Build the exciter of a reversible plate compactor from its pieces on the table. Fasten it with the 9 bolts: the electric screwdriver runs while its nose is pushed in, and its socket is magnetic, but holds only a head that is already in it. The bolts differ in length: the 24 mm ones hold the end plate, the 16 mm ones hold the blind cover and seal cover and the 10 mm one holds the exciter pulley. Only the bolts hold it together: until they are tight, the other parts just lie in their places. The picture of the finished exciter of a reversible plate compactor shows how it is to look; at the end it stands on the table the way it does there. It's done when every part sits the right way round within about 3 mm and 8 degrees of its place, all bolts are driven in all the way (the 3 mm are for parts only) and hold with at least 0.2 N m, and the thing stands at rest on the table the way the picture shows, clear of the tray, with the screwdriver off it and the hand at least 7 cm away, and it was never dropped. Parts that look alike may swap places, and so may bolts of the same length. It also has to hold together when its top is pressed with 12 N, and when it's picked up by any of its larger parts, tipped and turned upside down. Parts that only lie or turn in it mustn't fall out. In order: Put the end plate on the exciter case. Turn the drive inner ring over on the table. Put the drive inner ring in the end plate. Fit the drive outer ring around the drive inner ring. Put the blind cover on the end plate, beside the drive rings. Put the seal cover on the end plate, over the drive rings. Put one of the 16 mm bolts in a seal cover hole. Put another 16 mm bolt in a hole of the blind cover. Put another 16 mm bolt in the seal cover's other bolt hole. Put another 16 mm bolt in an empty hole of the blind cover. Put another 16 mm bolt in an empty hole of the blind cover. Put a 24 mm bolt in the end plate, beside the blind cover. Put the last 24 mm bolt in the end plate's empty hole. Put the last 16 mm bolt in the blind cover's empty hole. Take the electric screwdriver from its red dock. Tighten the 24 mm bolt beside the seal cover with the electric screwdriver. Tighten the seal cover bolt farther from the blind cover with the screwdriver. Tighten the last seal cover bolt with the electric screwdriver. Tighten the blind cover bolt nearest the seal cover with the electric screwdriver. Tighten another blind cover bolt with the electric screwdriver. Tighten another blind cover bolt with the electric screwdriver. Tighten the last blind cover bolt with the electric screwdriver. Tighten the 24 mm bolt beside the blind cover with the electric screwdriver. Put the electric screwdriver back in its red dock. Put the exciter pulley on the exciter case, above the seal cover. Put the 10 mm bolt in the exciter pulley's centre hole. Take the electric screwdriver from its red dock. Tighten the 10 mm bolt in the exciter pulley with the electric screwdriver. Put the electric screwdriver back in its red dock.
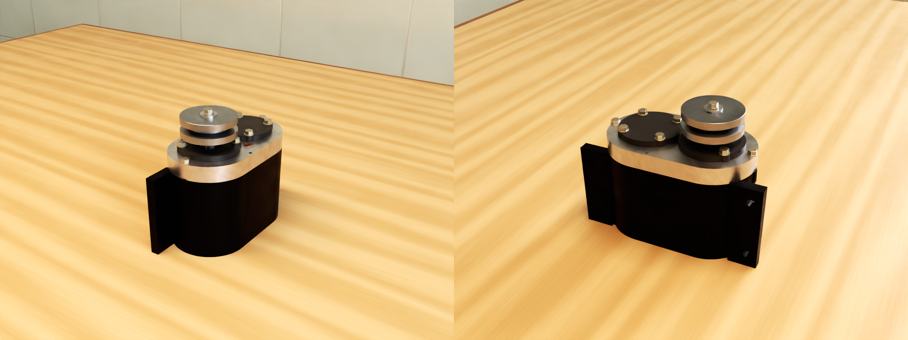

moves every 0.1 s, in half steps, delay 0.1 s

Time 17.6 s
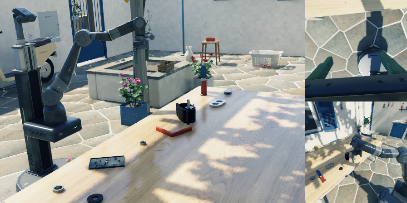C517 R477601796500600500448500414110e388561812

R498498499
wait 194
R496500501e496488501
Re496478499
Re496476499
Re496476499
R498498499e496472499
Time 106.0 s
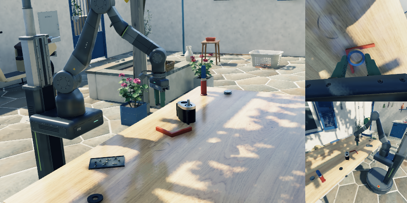C517 R502630668500600499451500587040e438508691

R564494582500492500500
R564494580502492499500
R565492579502492499500
R566492581499492498500
R567492585499492498500
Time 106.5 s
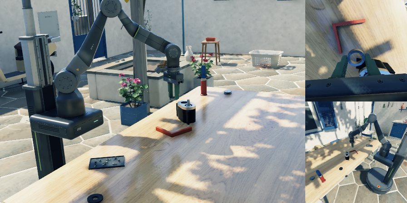C517 R520628690499600499444500583040e447513702

R565492586502492499500
R561496577502494499500
R553504564499494498500
R537522546499496498500
R523544529502496499500
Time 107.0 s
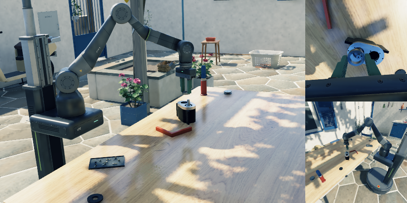C517 R537629710499600499439501579040e457522712

R510558514502498499500
R501560504
R496550501
R496534499
R498516499
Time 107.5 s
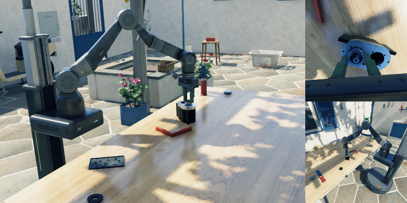C517 R539643713499600499438500579040e464530715

R498504499
hold
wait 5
R498498501
R498502501
R498506501
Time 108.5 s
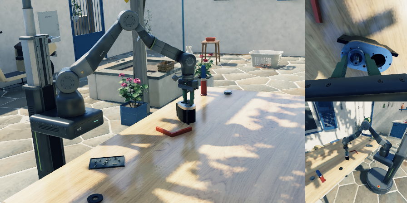C517 R539645713499600500438500579040e465531715

R498504499
hold
hold
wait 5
R498502499
R498504499
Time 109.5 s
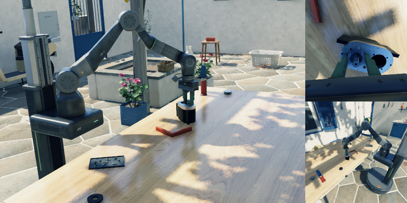C517 R539646713499600500438500579040e466532715

hold
R496500501500500500514
R496500501500500500509
hold
hold
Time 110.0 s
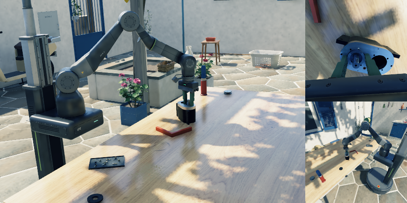C517 R539647713499600500438500579040e466532715

hold
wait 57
R498496499
R498484499
R496468499500500500520
R496454507500496500500
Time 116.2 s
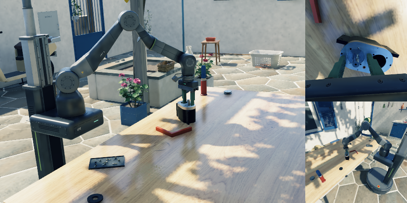C517 R539645713499600500438500579049e465531715

R499446519502492499500
R499450542502484499500
R497460565500474500500
R497470586500466500500
R498478600500460500500
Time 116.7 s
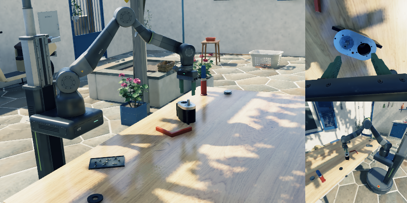C517 R539633724499600500427500568069e460527719

R500490604500458500500
R501502601500458500500
R502514597502460499500
R501526595502460499500
R501538593500462500500
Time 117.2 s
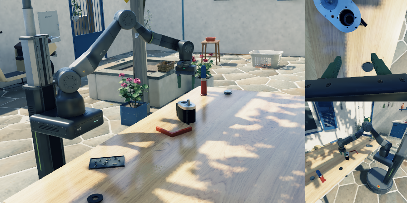C517 R540634752499600500406499535069e460531732

R502548589500464500500
R501554587501464498500
R499554585501466498500
R497552578502468499500
R497552565502472499500
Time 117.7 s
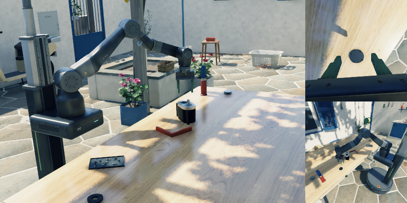C517 R541649778500600500400500499069e464547749

R499554542502482499500
R500554521500492500500
R502546506
R500532500
R498514499
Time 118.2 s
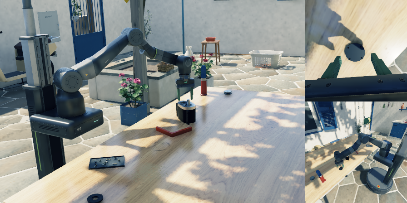C517 R541662784500600500400499490069e466557754

R498504499
hold
hold
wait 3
R499510498
R499524498502498499500
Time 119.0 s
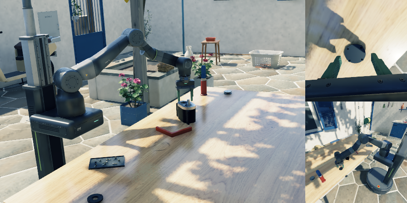C517 R541663784500600500400500491069e467558754

R500528500
R500522500
R500514500
hold
hold
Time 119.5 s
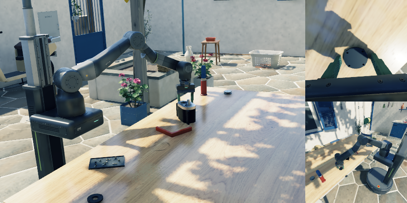C517 R542669784500600500401500490069e468561755

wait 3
R498498501499500498460
R498498501499500498460
R498498499500500500460
R498498499
hold
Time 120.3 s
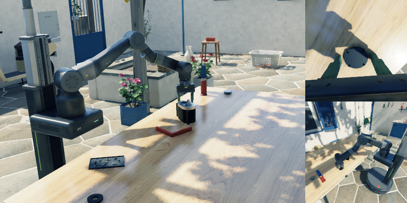C517 R542669784500600500401500490069e468561755

hold
hold
R498498499500500500460
R498498499500500500490
R498498499500500500490
R498498499500500500490
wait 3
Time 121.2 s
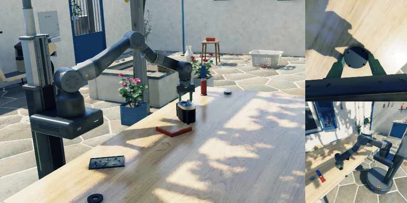C517 R541669784500600500401500490054e468561755

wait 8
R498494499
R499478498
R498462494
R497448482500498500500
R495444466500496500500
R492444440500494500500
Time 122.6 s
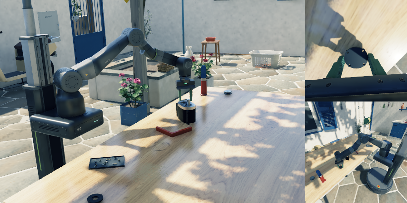C517 R541661782500600500401500489054e467557753

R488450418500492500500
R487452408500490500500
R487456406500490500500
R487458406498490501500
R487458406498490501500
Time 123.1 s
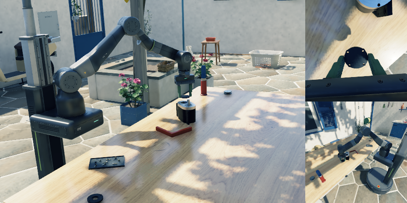C517 R539649759500600501402500481054e464540740

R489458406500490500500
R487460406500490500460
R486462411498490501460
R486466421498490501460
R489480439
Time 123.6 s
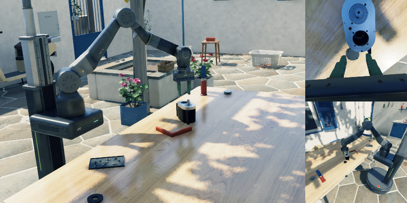C517 R536638734500600500404500471038e459528726

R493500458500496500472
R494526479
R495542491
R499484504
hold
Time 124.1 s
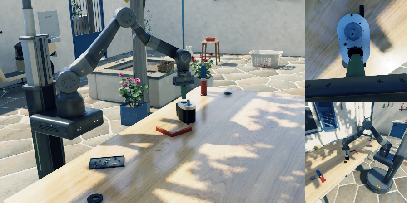C517 R535640727500600500405500469000e459527722

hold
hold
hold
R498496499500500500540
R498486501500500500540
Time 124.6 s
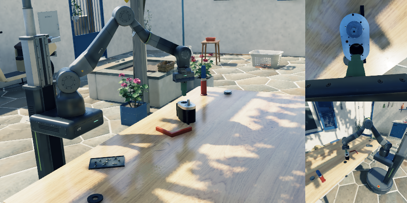C517 R535638727500600500405500469000e459526721

R498482501500500500540
R496486501500500500540
R498494501500500500540
R498498501500500500540
R498500499500500500530
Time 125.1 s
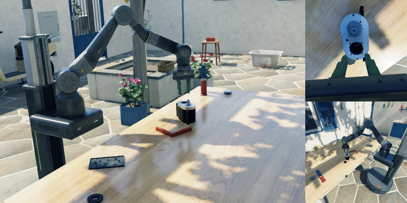C517 R535635728500600500405500469050e458525721

R498498499
hold
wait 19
R498494499
R498482499500498500500
R498472501500492500500
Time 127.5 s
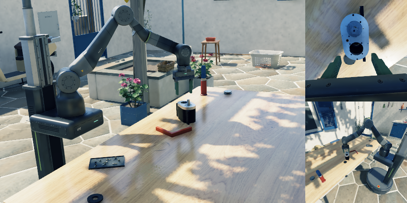C517 R535635727500600500405500469069e458525721

R497476505500478500500
R498484509500462500500
R499492513500448500500
R500496515500438500500
R498500515500434500500
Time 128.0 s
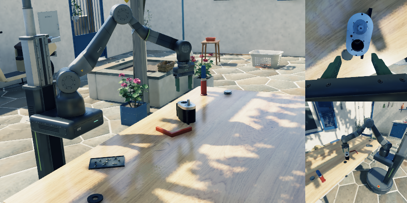C517 R535630730500600500420500439069e456524722

R498500517502434499500
R500500516502434499500
R500500516500432500500
R500504516500432500500
R498506515500432500500
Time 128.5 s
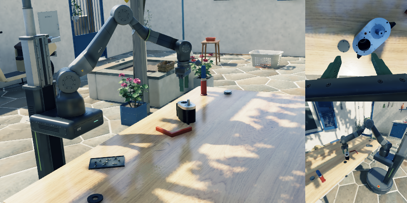C517 R536631734500600500466500406069e457524724

R498510515500434500500
R500512516500434500500
R500516516500432500500
R500520516502432499500
R500524515502434499500
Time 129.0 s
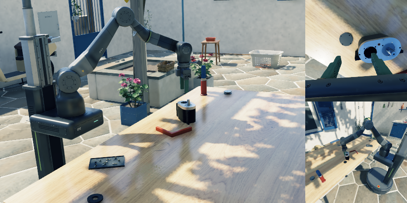C517 R536634738499600500528500404069e458527727

R500528515499434498500
R500532515499432498500
R498534515500432500500
R500536515500434500500
R500538516500434500500
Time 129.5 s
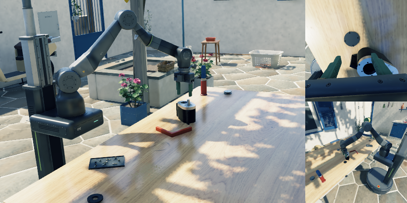C517 R537643743499600500580500440069e461532730

R498538517502432499500
R498538515502434499500
R498536515500436500500
R497536513499440498500
R499538511501454498500
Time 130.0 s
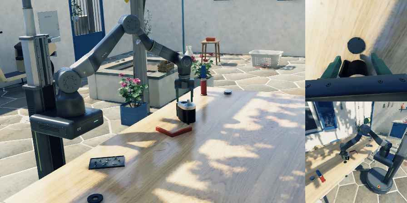C517 R537653747499600500600501498069e465538734

R498536507500472500500
R499532502500488500500
R498522501
R498512499
hold
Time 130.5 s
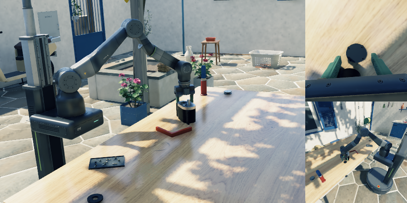C517 R537663749500600500598500522069e468543736

hold
R498496499
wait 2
R498502501
R498514499500496500500
R498526499
